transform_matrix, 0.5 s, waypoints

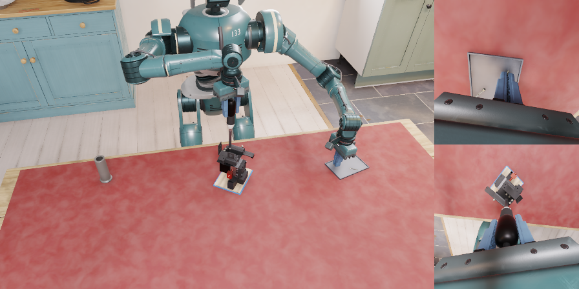R 400 -13 301, 0 0 -100, 34 -94 0, 34. L 449 418 15, 0 -2 -100, -99 -17 0, 3. Base. Camera 1342 -214 1029, -73 12 -68, 17 99 -1
right matrix: 0.940 0.341 -0.005 0.400 0.341 -0.940 -0.003 -0.013 -0.006 0.001 -1.000 0.301; gripper: 0.034
left matrix: 0.165 -0.986 0.000 0.449 -0.986 -0.165 -0.017 0.418 0.017 0.003 -1.000 0.015; gripper: 0.003
base: 0.000 0.000 0.000

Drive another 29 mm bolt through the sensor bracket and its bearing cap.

right matrix: 0.940 0.341 -0.005 0.402 0.341 -0.940 -0.003 -0.012 -0.006 0.001 -1.000 0.300; gripper: 0.000
left matrix: 0.165 -0.986 0.000 0.449 -0.986 -0.165 -0.018 0.418 0.018 0.003 -1.000 0.015; gripper: 0.006
